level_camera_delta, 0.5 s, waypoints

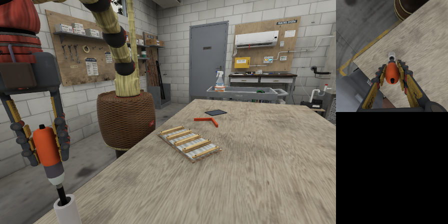R -239 152 261, 1 100 0, 86 -1 52, 34. Base. Camera 1141, -1 29 96, 100 3 0

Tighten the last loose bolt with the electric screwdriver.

R518432526500500500467 B500500500
